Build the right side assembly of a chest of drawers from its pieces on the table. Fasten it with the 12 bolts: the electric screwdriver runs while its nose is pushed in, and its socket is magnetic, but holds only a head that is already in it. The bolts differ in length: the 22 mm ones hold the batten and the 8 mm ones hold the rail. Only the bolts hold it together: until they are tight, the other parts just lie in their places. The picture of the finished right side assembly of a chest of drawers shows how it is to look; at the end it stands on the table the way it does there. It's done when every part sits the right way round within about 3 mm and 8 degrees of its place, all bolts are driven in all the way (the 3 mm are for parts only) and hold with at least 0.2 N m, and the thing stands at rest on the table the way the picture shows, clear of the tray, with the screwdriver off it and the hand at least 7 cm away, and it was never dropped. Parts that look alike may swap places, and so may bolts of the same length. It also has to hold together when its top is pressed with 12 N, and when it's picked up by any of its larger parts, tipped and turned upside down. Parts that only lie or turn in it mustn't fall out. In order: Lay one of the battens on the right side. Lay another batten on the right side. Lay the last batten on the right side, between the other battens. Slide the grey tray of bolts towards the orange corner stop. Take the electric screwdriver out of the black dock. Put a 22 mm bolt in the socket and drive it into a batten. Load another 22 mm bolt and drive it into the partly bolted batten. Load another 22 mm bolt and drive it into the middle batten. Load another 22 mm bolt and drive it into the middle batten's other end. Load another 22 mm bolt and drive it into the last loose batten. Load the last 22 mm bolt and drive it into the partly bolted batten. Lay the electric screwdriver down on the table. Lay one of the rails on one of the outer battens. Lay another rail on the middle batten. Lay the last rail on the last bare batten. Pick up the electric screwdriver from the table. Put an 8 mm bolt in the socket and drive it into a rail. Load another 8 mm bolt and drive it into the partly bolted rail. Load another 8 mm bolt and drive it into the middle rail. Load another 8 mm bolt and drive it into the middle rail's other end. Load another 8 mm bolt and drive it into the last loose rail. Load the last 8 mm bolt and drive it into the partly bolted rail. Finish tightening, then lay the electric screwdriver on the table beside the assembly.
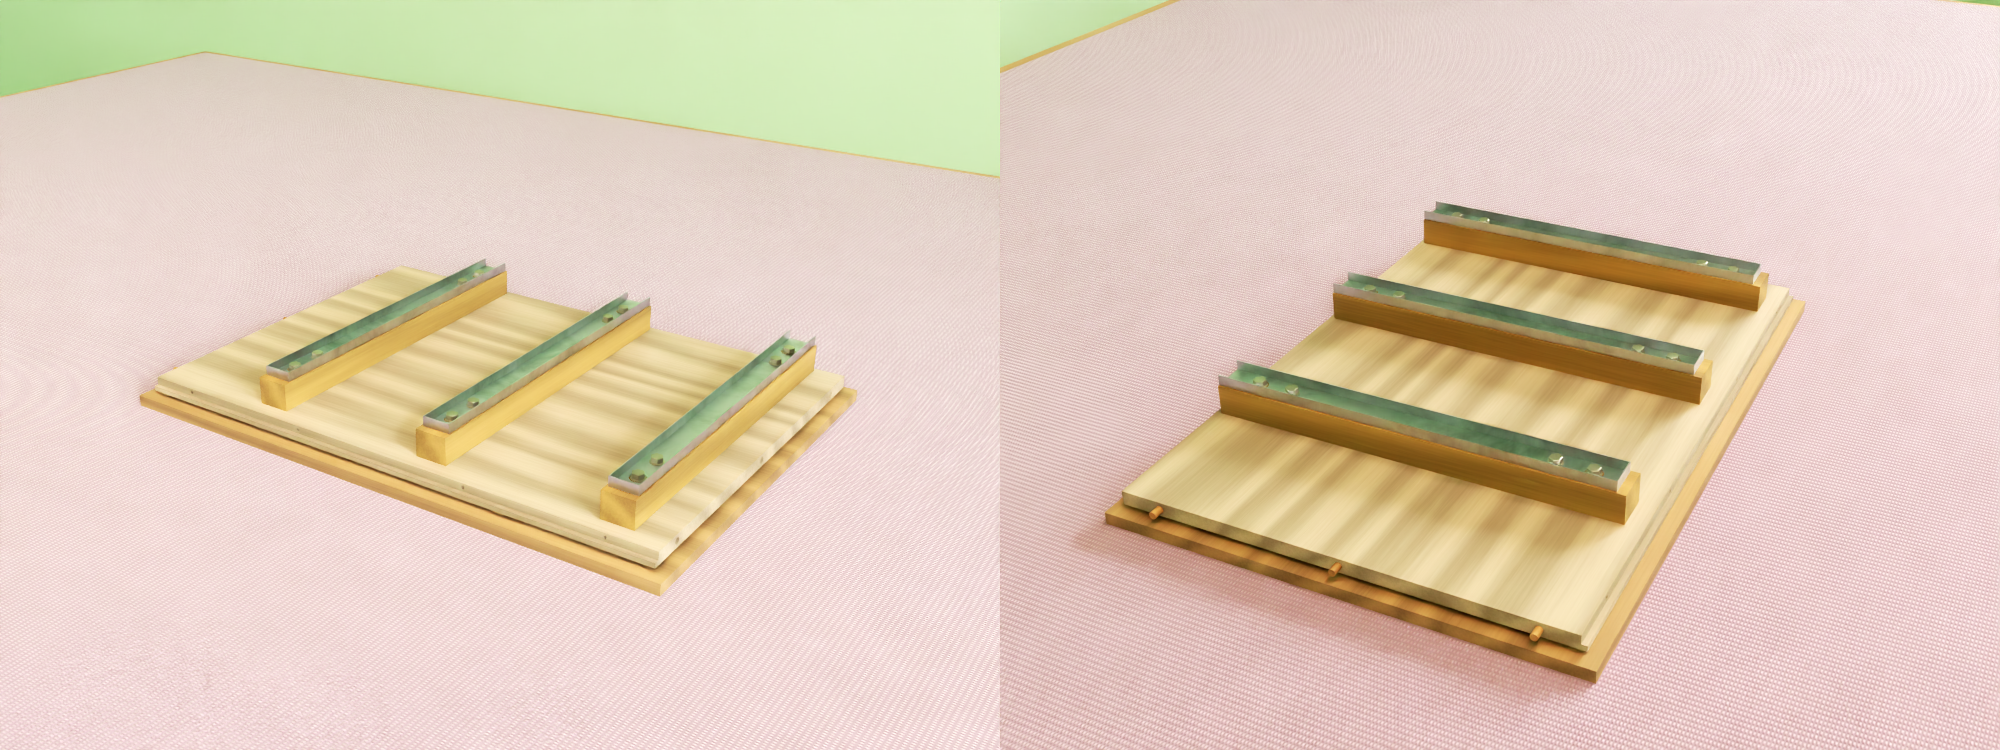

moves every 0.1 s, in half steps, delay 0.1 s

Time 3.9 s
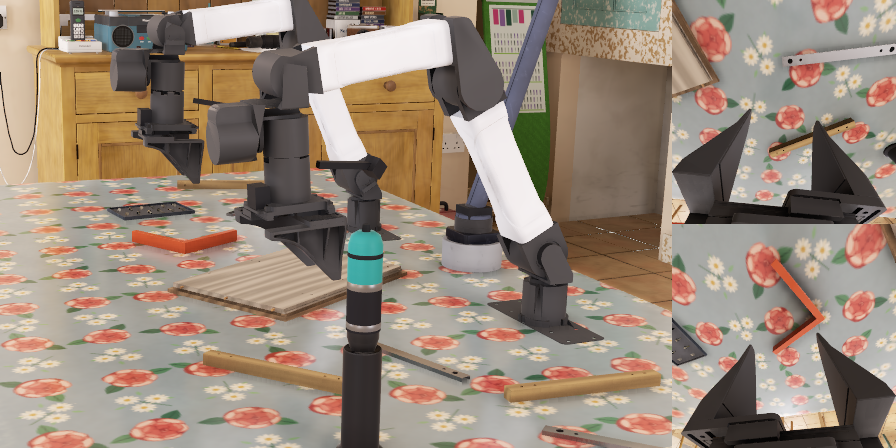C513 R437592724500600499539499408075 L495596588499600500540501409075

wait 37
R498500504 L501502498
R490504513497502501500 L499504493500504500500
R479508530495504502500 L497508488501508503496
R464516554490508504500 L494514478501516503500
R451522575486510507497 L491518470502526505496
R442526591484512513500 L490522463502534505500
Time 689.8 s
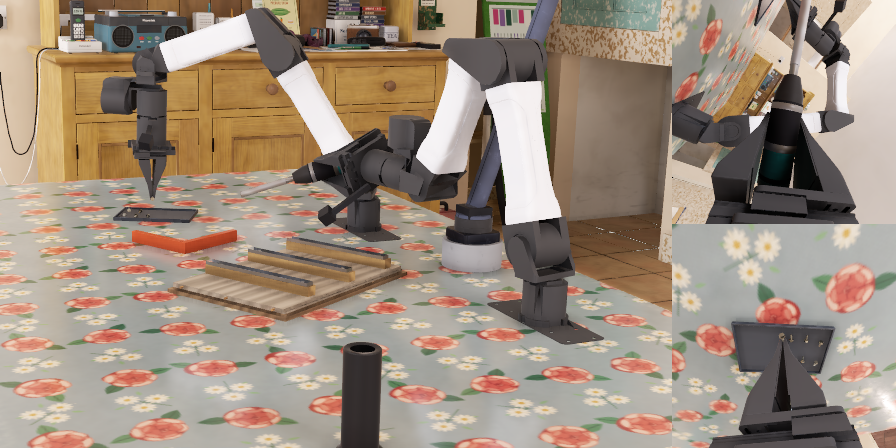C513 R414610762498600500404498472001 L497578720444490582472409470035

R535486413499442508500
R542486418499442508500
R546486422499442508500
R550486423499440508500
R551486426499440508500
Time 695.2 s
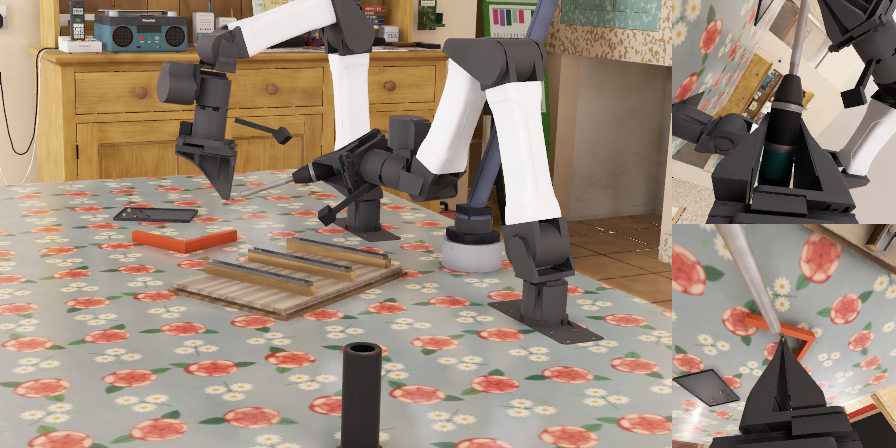C513 R453600717491599492496492400001 L497578720444490582472409470035

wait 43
R504500500
R510500502
R517500505
R521498507
R522496505
R520496504
R516494503
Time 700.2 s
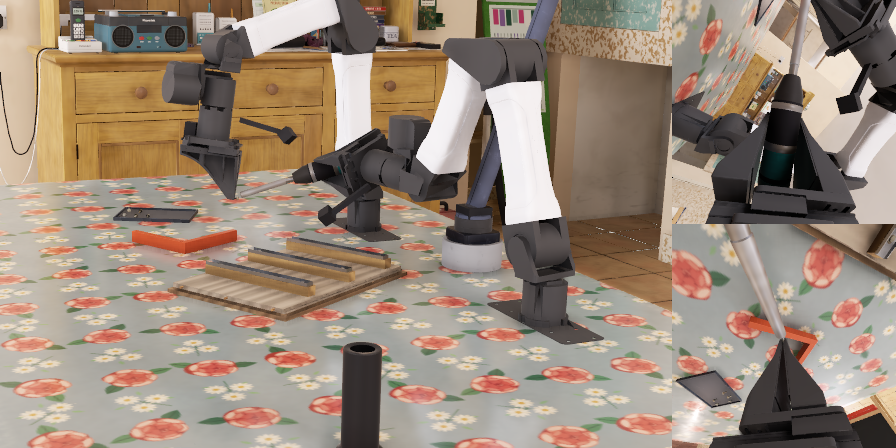C513 R455600717491599492497492400001 L496578720444490582472409470035

R513490501
R511488500
R510486502
R512486503
R512486503
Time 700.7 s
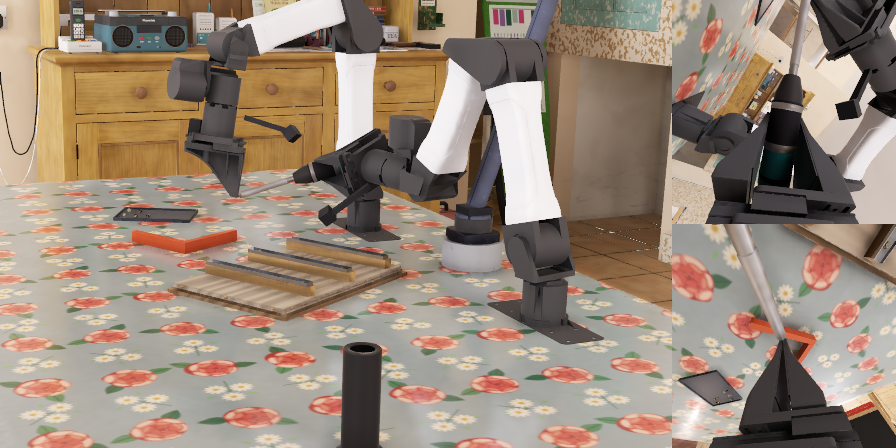C513 R457598717490599491497491400001 L497578720444490582472409470035

hold
hold
R514494504
hold
hold
hold
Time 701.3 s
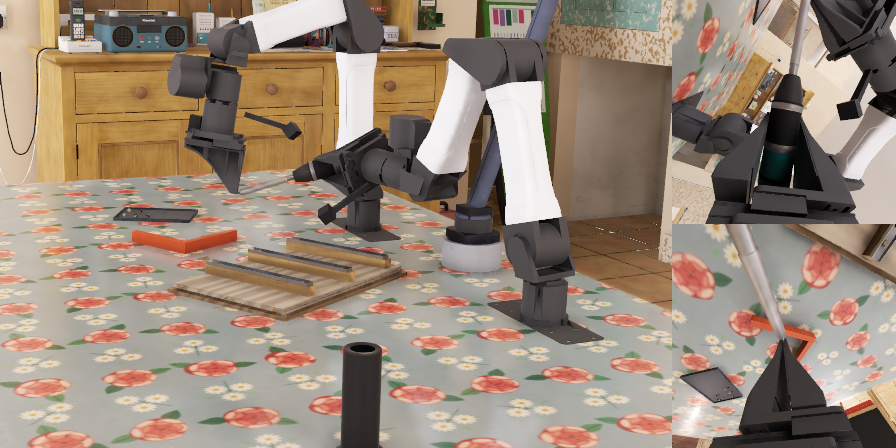C513 R457597718489599492497491400001 L497578720444490582474408470035

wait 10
R516496503501500492500 L497472497
R529496504508496477500 L489480489507492505500
R544496504513492460500 L482486481506486502500
R549498503517490449500 L483488480504486502500
R550496504515490443500
R549492508499498452500 L486486483
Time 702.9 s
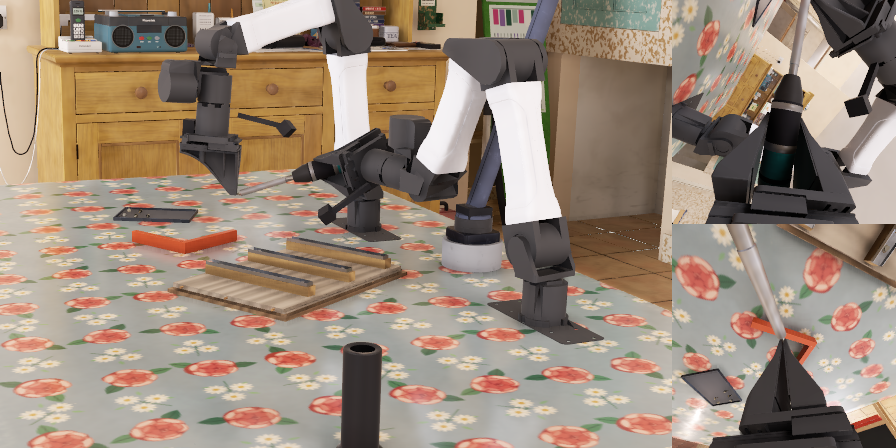C513 R457598717499600497499497400001 L496578720442490581474408470035

R548488510481504464500
R548486510463512474500
R547486502452514480500
R541486496447514482500
R537486490443512485500
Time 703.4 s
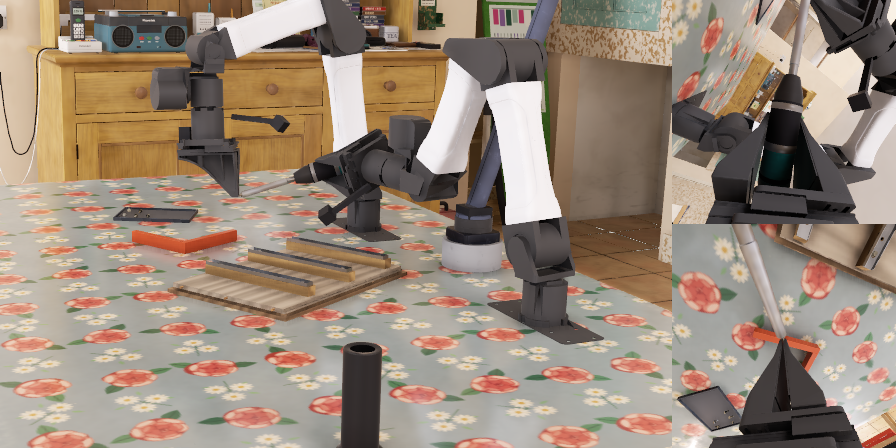C513 R458598718508598483491484402001 L496579720444491582473408471035

R534484486445510485500
R532484485449508487500
R532484485460504487500
hold
R532484485482498486500
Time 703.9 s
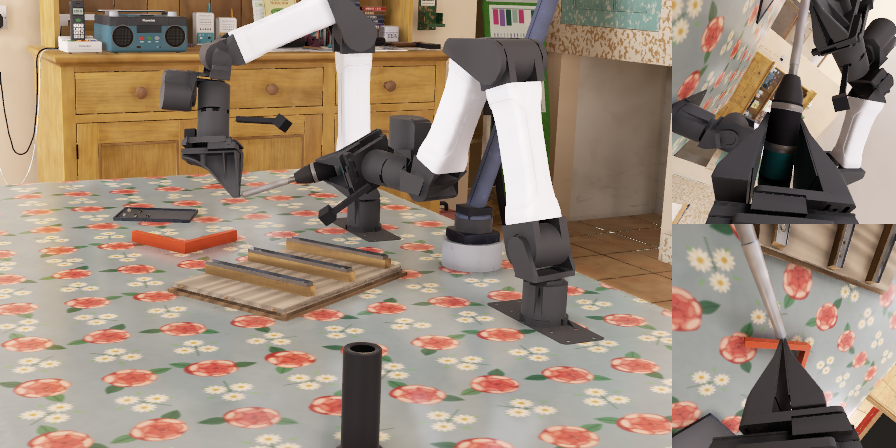C513 R458599718504591458484459410001 L496579720444491582472408471035

R533484488
hold
R535484493
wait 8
R538486492484502482500
R539486490471506481500
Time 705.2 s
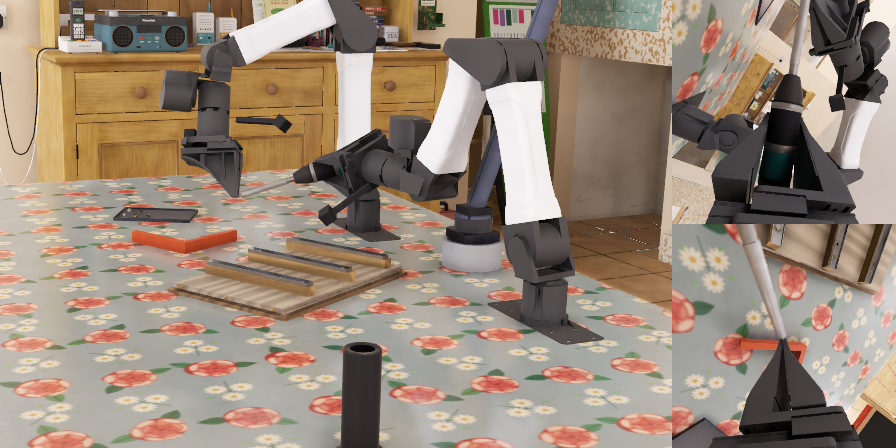C513 R457598717503589455484456412001 L496579720443491582473408471035

R537486490457512484500
R533484488446516484500
R530480487441516486500
R527478483441514486500
R525476482451510488500
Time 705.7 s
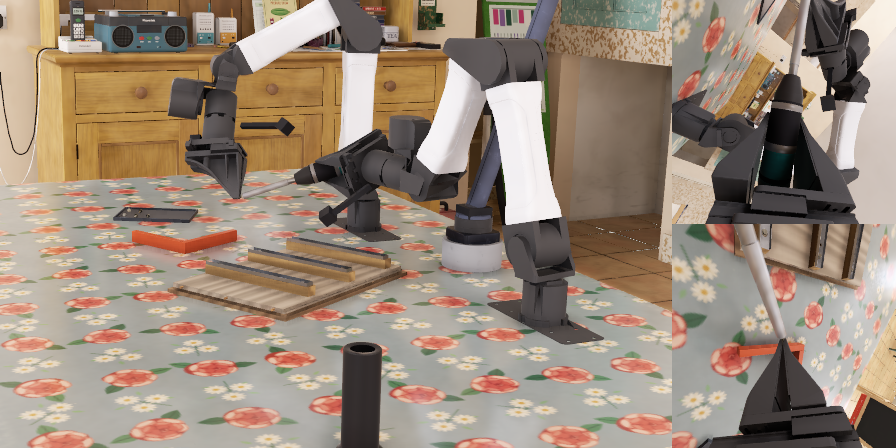C513 R458599718499579439476441423001 L496579720444491582472409471035

hold
L481478479
hold
hold
hold
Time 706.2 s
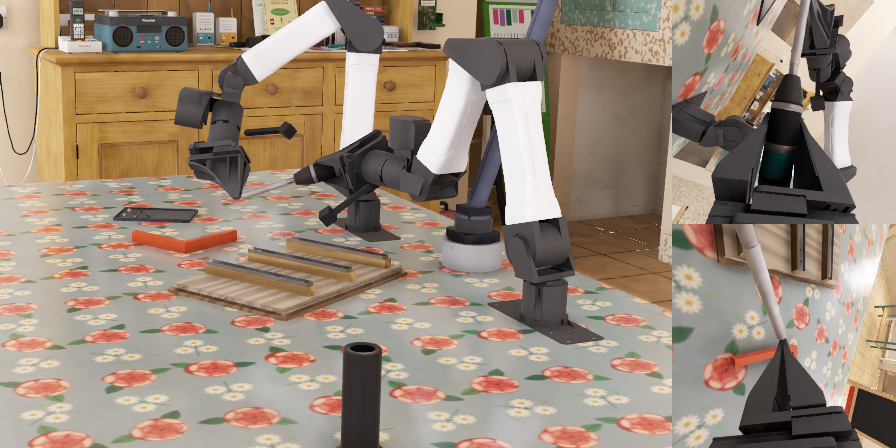C513 R458599717495569428474429435001 L496579720443491582472408471035

hold
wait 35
R526482489 L484480482
R514486493492498492500 L489472489508492508500
R497492497496500500525 L497464497511498509500
R494494499497500503500 L500460500511500511500
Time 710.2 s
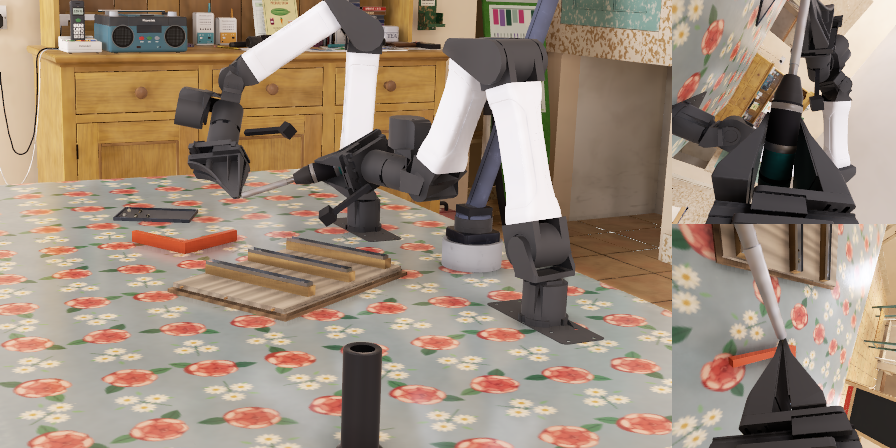C513 R457599717495568427474429435001 L496579720443491582473408471035

R492494499
hold
R496496498
R499494502500500500500 L500464500
R503492508 L498466499
R503486514505496498500
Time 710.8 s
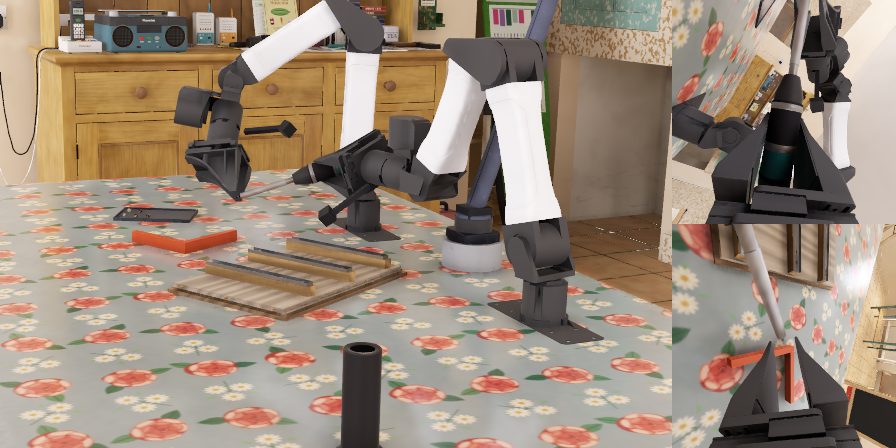C513 R457598717494568427474428436026 L496579720443491582473408471035

R502482516507494499500 L496466498511500509500
R494478504511486500500 L493464495510498507500
R488478486513480499500 L487460490513496501500
R478478465518472499500 L472456479514492493500
R471480444522468500500 L455452468515488485500
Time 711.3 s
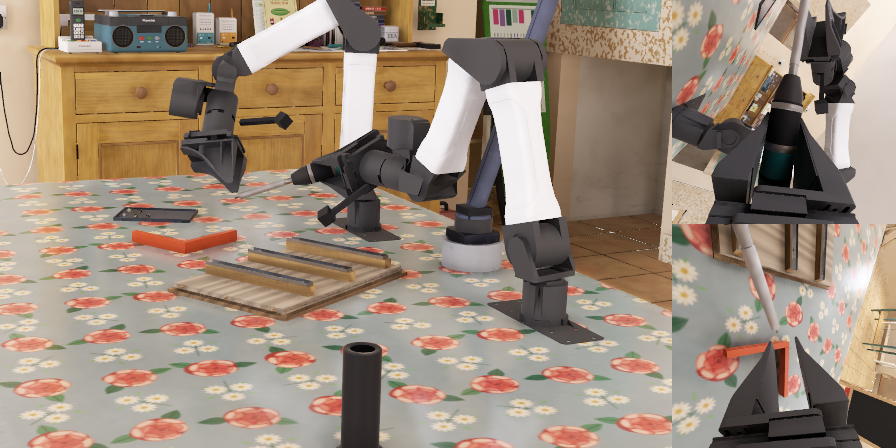C513 R455594717496569428478429433026 L495579719442491581473408471035

R470486428521468502500 L440450453517482475500
R472490417520468504500 L432452441519478467500
R476496409516470503500 L432456430519478460500
R475502405514474504500 L435460418519478456500
R474506402507476503500 L436462410521476457500
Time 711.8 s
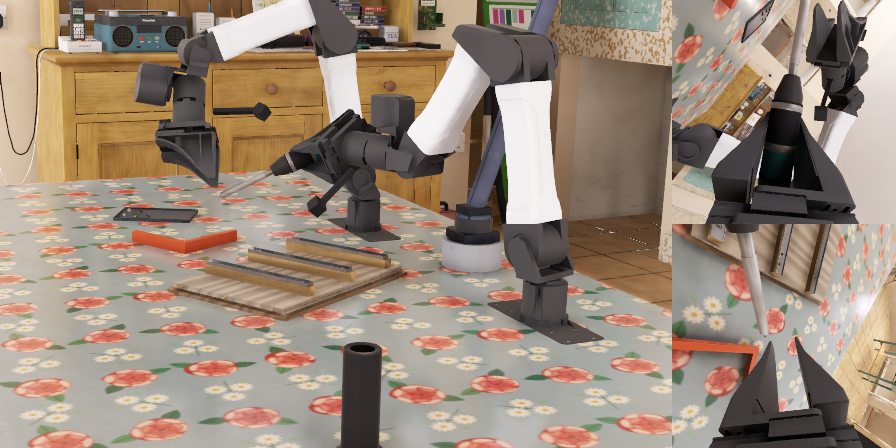C513 R448590702508576435497435424026 L485572711433495574463416461035

R475510400503478503500 L439462404521476455500
R478516397498478504500 L445464400525476456500
R486522396497478503500 L454466400527476457500
R495526394497478501500 L465466398528474460500
R504530393497478503503 L477464401530474461500
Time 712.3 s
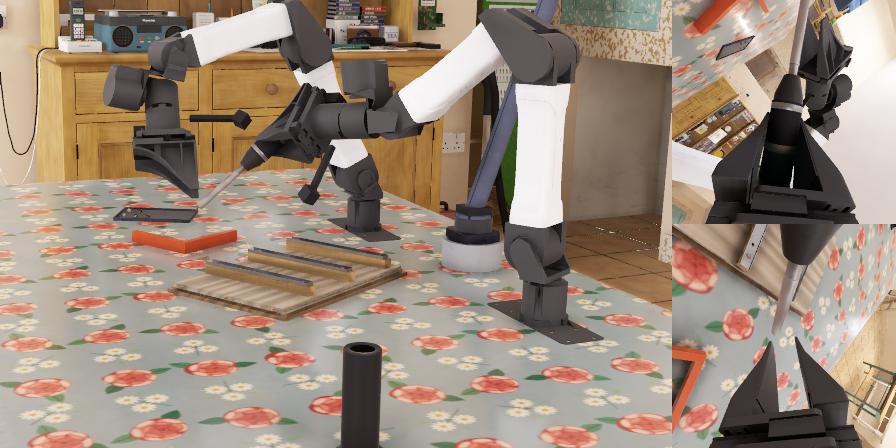C513 R443591683516576437513436425026 L472565692421506561452432445035

R514530395497478501500 L485462402531474463500
R524534402498478499490 L489460402533472464500
R532534405500478500500 L499468404533472464500
R543536410503478499493 L511478407534474462500
R556532415504478500500 L523490414532474461500
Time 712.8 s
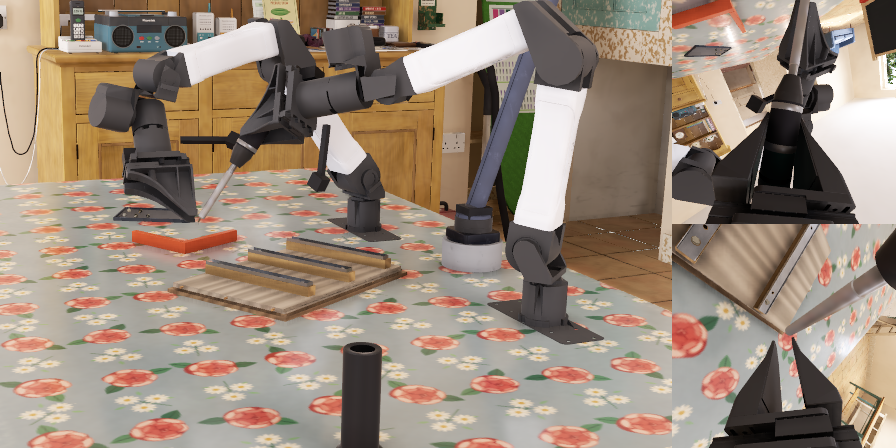C513 R445597662524576439526435429019 L467559671413517547451453426035

R567532420505478498496 L533498423531476459500
R575532425507478499500 L541502428529474458500
R578534429507478499500 L547504431531474459500
R579536438509478499500 L556504435530474461500
R574538449509480499493 L561506439530474461500
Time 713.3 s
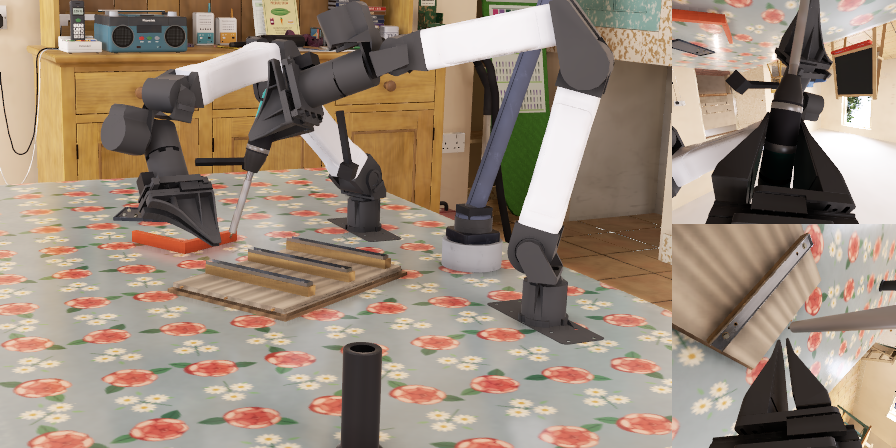C513 R457602645534576444538435435006 L471558654412532535457477413035

R561542463511484500500 L558512451526476465500
R547546476512488498500 L550520460523480473500
R528548486512494498500 L531524472
R515548495512496498500 L512520481510494498500
R506542501 L498512490
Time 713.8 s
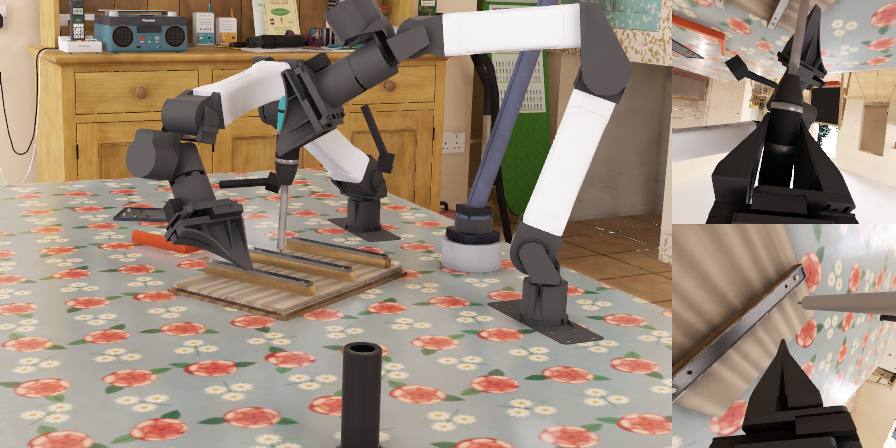C513 R468609637540577451545437437000 L481562643416547526468496405035

R501532503509500499500 L488500497
R498522504 L481484503
hold
hold
hold
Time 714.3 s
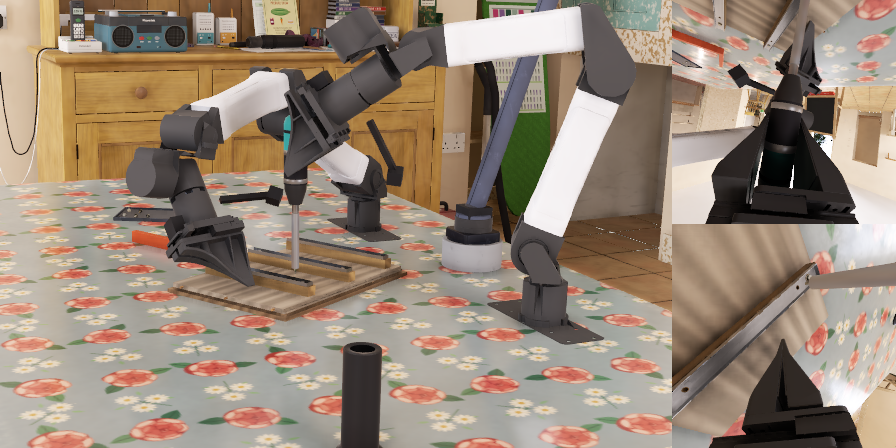C513 R469614636541579454545438435000 L483568641418551526469498405035

R499508502
hold
hold
hold
hold
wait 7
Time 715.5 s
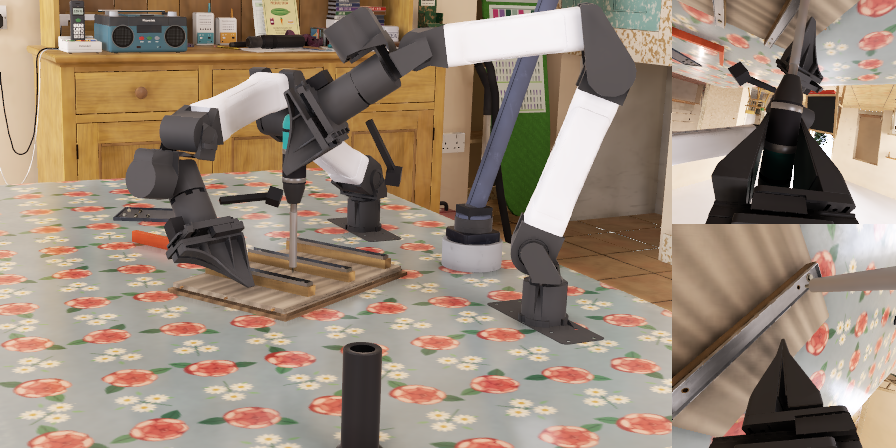C513 R469614636541579454545439435000 L482568641417550526469498405035

hold
hold
hold
hold
hold
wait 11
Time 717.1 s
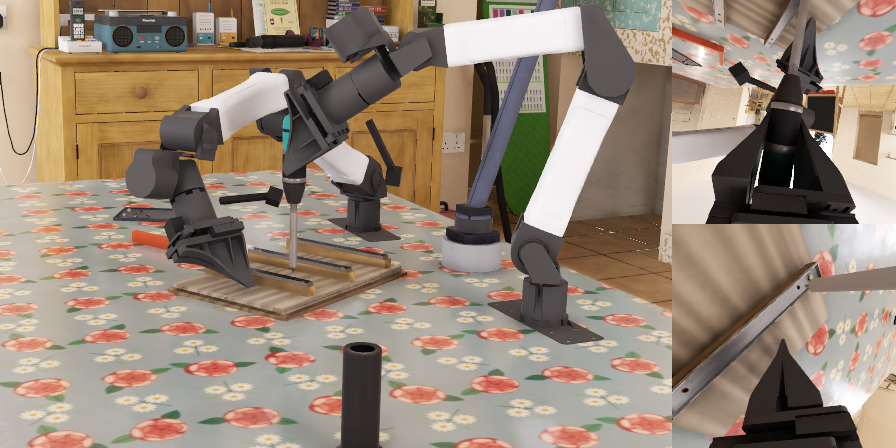C513 R469614636541579454545439435000 L482568641417550526469498405035

hold
hold
hold
hold
hold
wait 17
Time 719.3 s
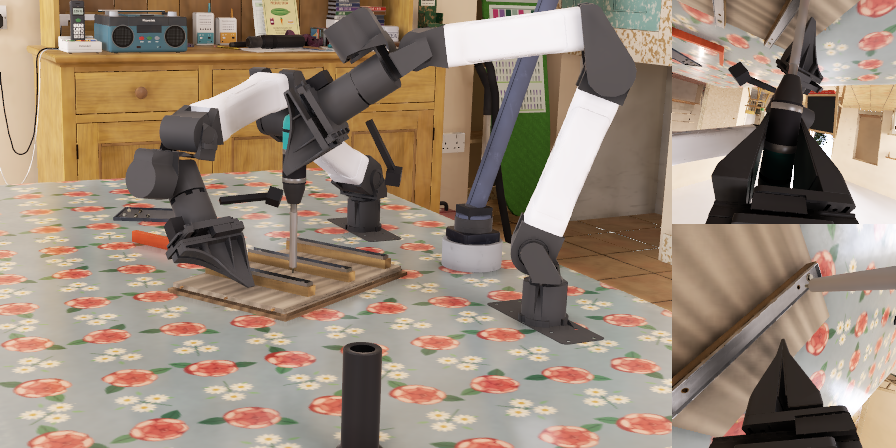C513 R469614636541579454545439435000 L482568641417550526469498405035

hold
hold
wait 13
L483474504
L484478502
L486482503
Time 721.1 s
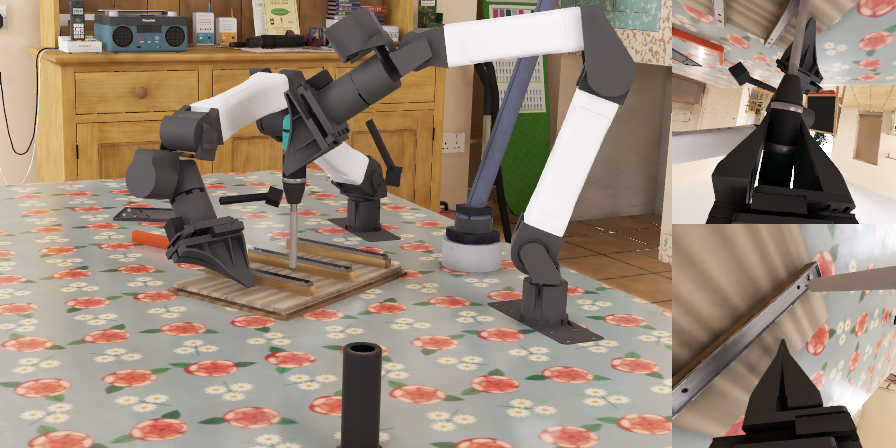C513 R469614636541579454545439435000 L482568641417550526469498405035

L486484503
L485482505
hold
L482472506
hold
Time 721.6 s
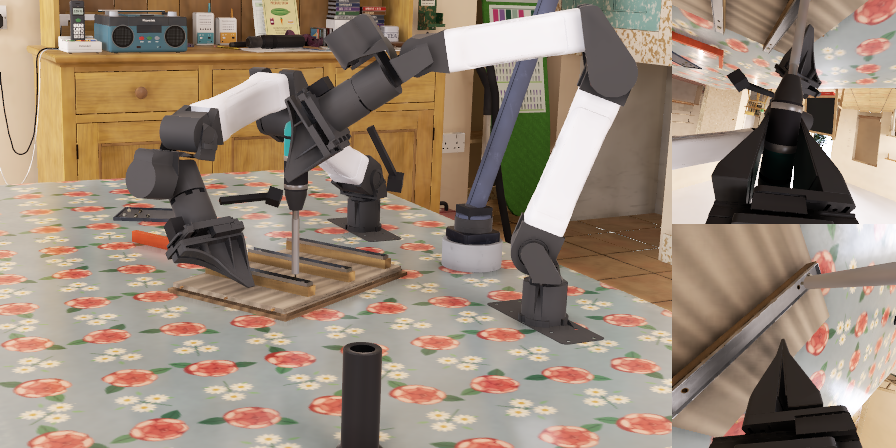C513 R469614636541579454545439435000 L483570641418551526469499405035

hold
hold
hold
hold
hold
hold
hold
hold
hold
hold
hold
hold
hold
hold
hold
hold
hold
hold
hold
hold
hold
hold
hold
hold
L481470505
L479470504
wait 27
L481470505
L481474503
L482476501
L481478503
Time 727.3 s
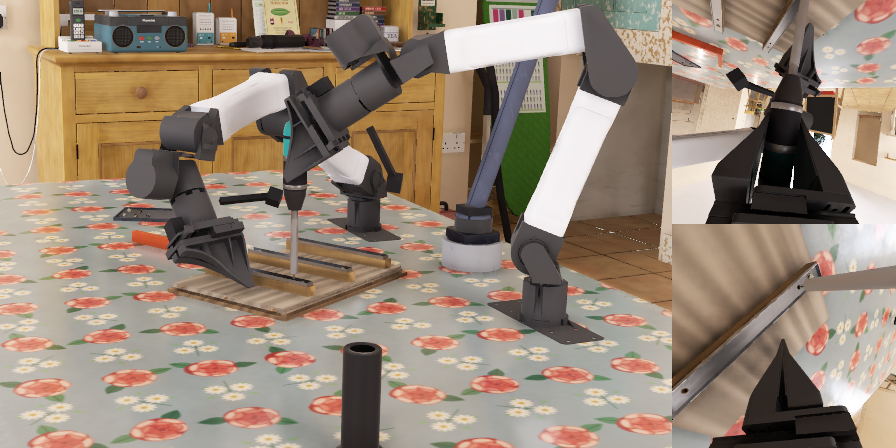C513 R469615636541579454545439435000 L483570640417550526470499405035

L481480503
L482478506
L481478505
L481478505
hold
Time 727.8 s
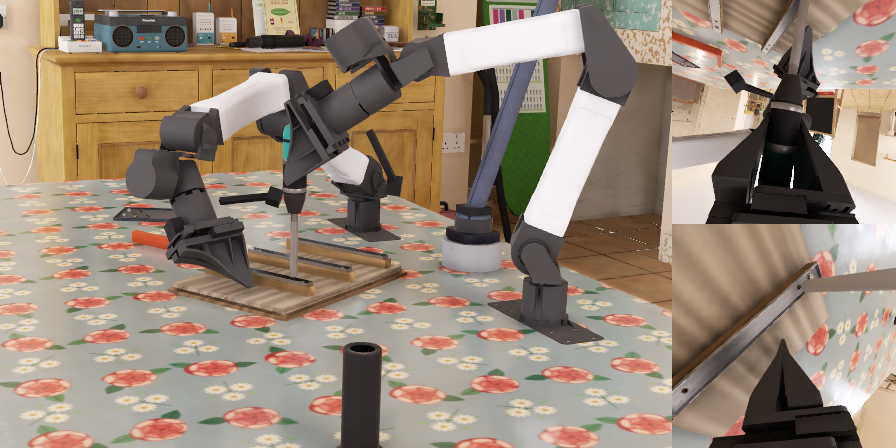C513 R469615636541579454545439435000 L483571640417550526470499405035

hold
hold
hold
hold
hold
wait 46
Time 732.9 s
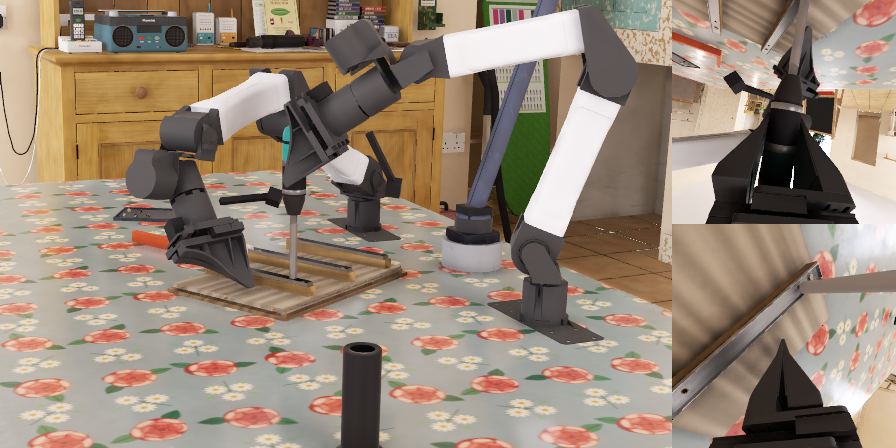C513 R469615636541579454545439435000 L483572640417550526470499405035

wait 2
L482474506
R499506502 L482476506
L485484505502502512500
R500508500 L492496503499502506500
R497512501504502502500 L499506502499502502500
R496518505507502503500 L506518501498502495500
R492522508508502506500 L511524500497502492500
R490526509509502508500 L511524500
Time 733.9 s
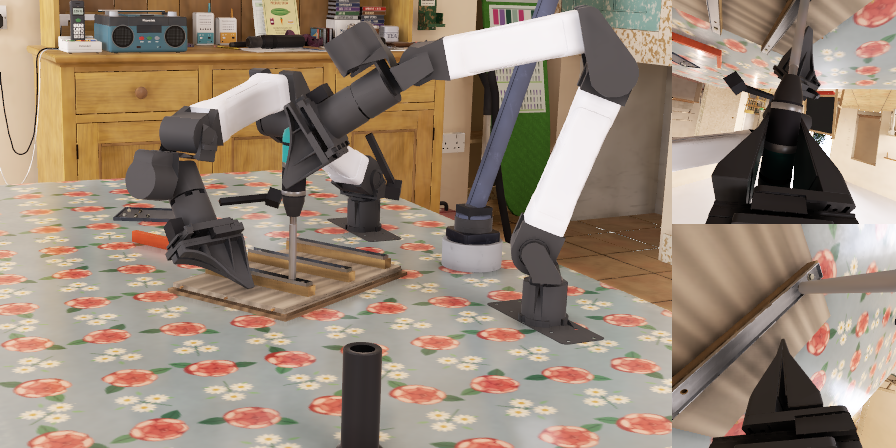C513 R469615636541579454545439435000 L483573640417550526470499405035

R487526510 L512524498
R487526510509502508500 L510522496497500492500
hold
hold
hold
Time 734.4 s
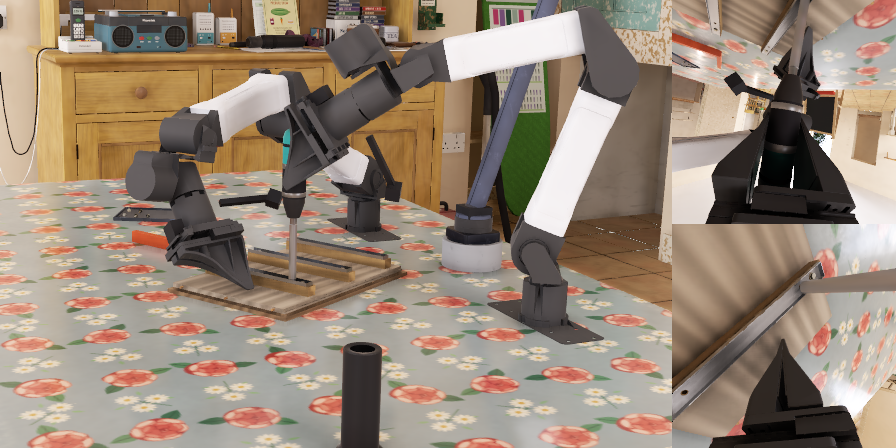C513 R469616636541579455545440434000 L483573640417550526469499405035

hold
hold
hold
hold
L510522496
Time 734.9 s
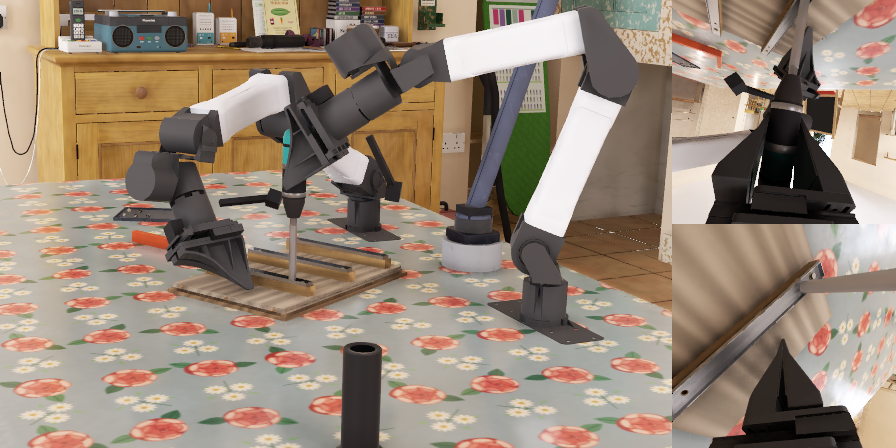C513 R469616636541580455545440434000 L483574640417550526469499405035

hold
hold
hold
hold
hold
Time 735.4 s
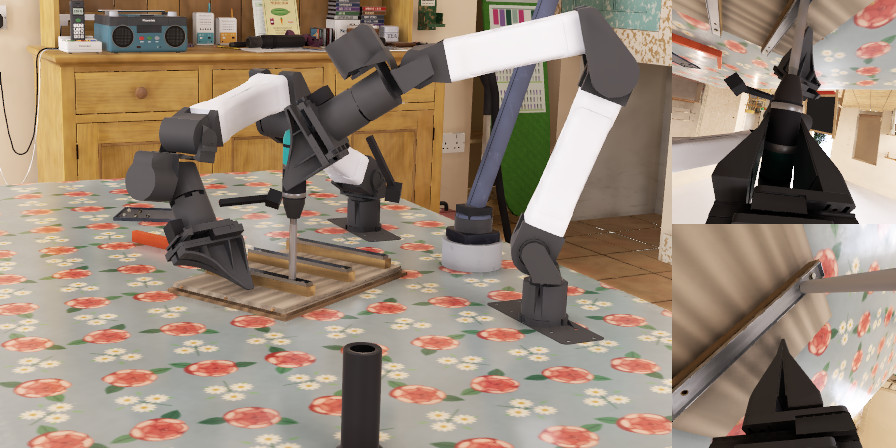C513 R469616636541580455545440434000 L483574640417550526469499405035

hold
hold
L510522496498500490500
hold
hold
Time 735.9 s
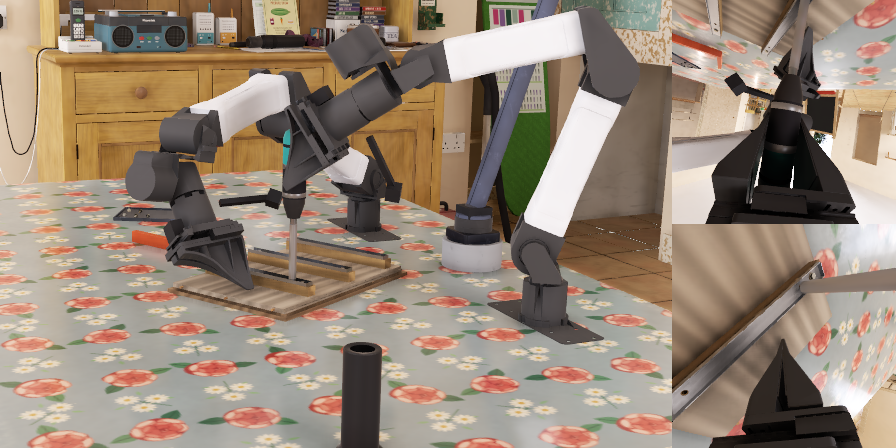C513 R469616636541580455545440434000 L483574640417550526469499405035

hold
hold
hold
hold
hold
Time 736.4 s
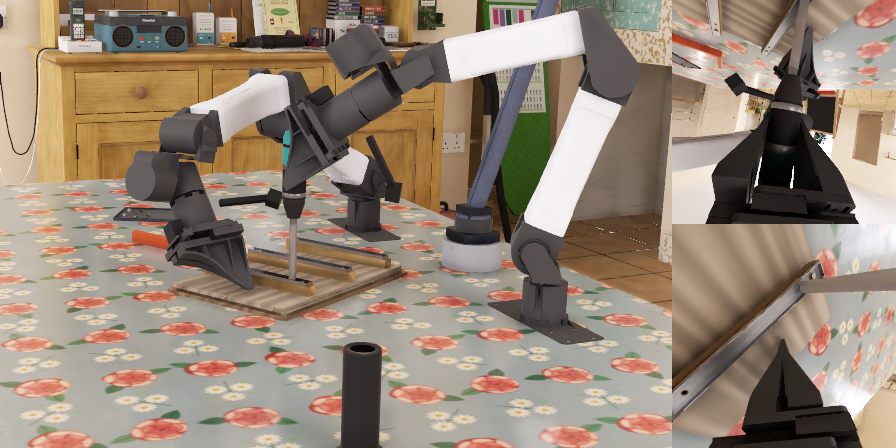C513 R469616636541580455545440434000 L483574640417550526469499405035

L512524497
hold
hold
hold
hold
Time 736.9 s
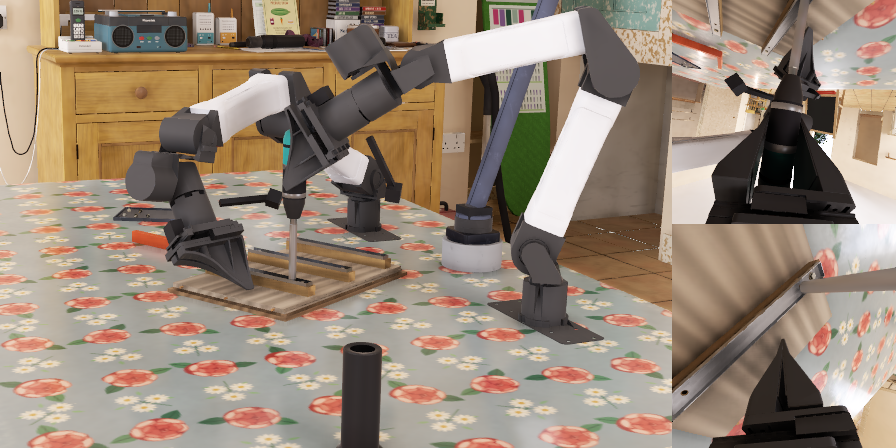C513 R469616636541580455545440434000 L483574640417550526469499405035

L510524496
hold
L510524496
hold
hold
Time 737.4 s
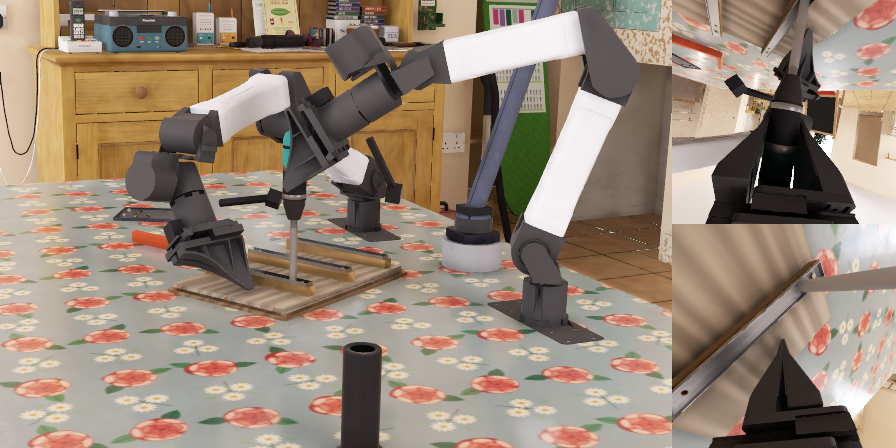C513 R469616636541580455545440434000 L483574640417550526469499405035

hold
hold
hold
L510522496
L510524496
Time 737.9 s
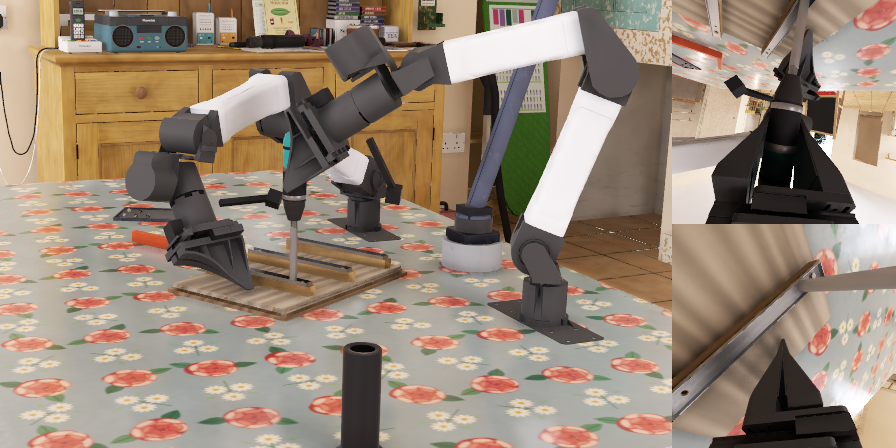C513 R469616636541580455545440434000 L483575640417550526469499405035

hold
L512526497496502490500
L512526497
L514528497497500488500
hold
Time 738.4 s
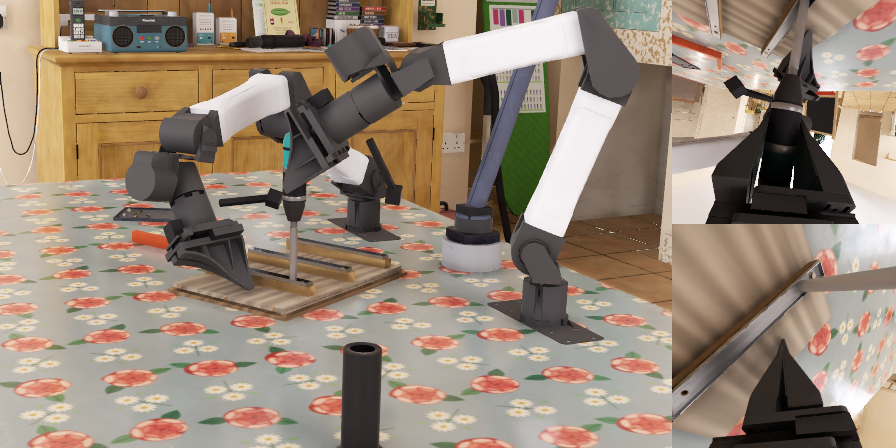C513 R469616636541580455545440434000 L483575640417550526469499405035

L515528495497500488500
hold
hold
hold
hold
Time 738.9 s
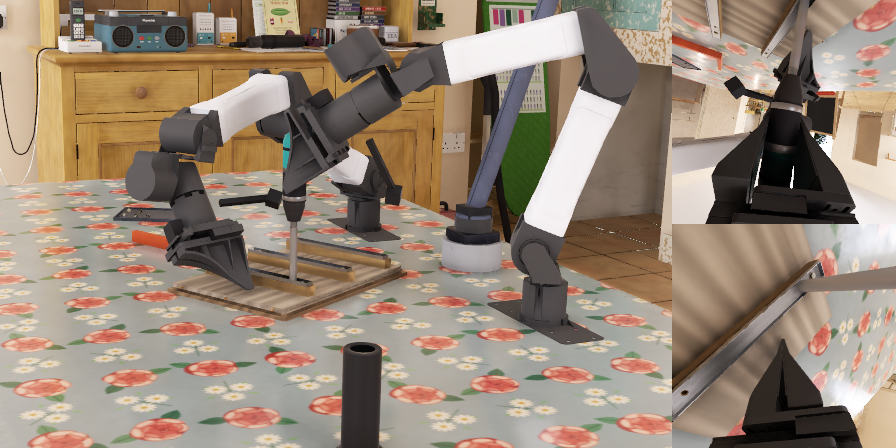C513 R469616636541580455545440434000 L483575640418550526469499405035

hold
hold
hold
hold
hold
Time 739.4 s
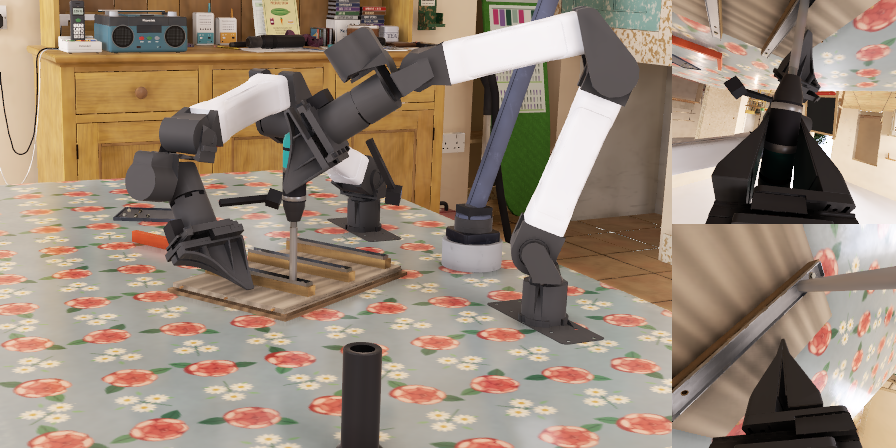C513 R469616636541580455545440434000 L483575640418550526469499405035

hold
hold
hold
L515526495
L517524496
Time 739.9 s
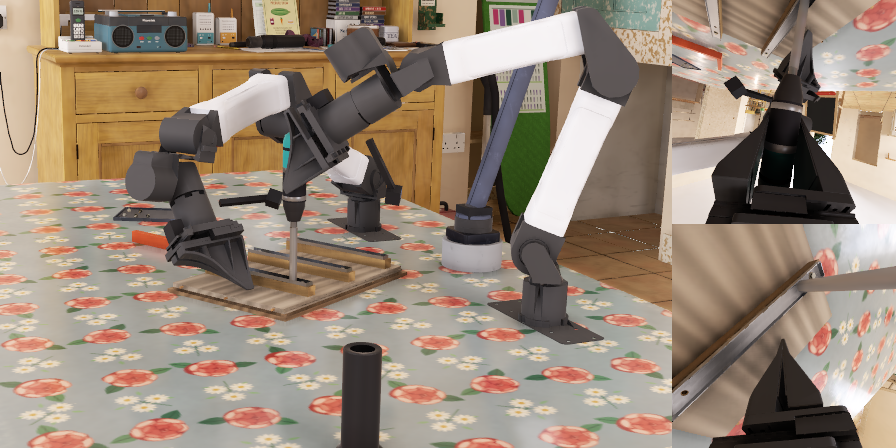C513 R469616636541580455545440434000 L483575640418550526469499405035

L517520496496500490500
L508502497499500497500
L497478497501500509500
L490462498502502516500
L482452501502502520500
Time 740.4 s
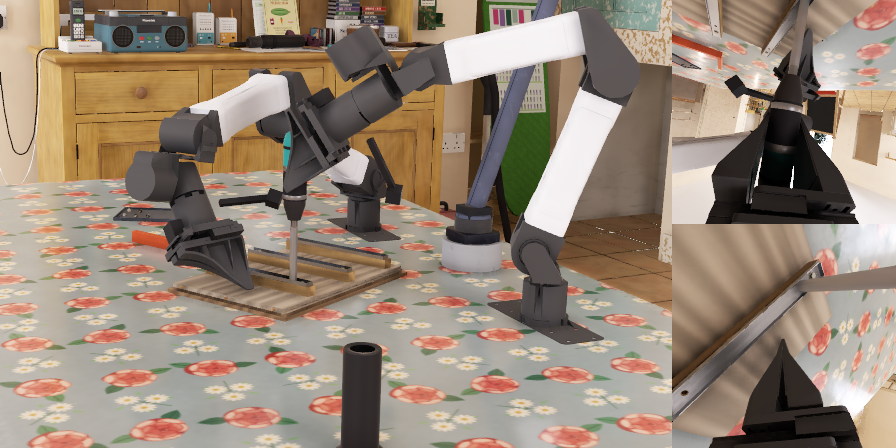C513 R469616636541580455545440434000 L483574640417549526469499405035

L481448503504502521500
L481444505
L485442505502502516500
L490440502501500513500
R488524508509500510500 L490442502501500513500
